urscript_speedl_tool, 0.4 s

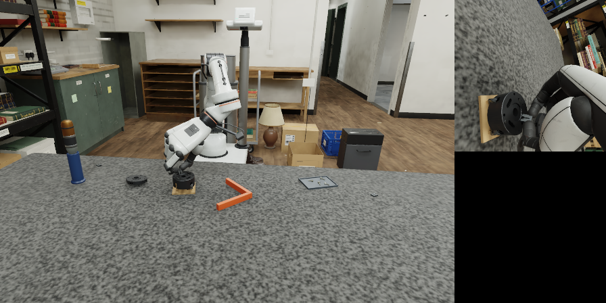R -171 429 908, -38 89 26, -64 -6 -76, 0, tips 25 51 154, 26 80 156, 9 64 89, -14 61 79, -31 60 72. Base. Camera 487, 0 36 93, 100 -1 0

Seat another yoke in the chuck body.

speedl(in_tool([0.000, -0.001, 0.008, 0.00, 0.00, 0.00]), a=5)
rq_move(255)
set_thumb([0.000, 0.000, 0.000])
set_index([0.000, 0.000, 0.000])
set_middle([0.000, 0.000, 0.000])
set_ring([0.000, 0.000, 0.000])
set_little([0.000, 0.000, 0.000])
set_base([0.000, 0.000, 0.000])
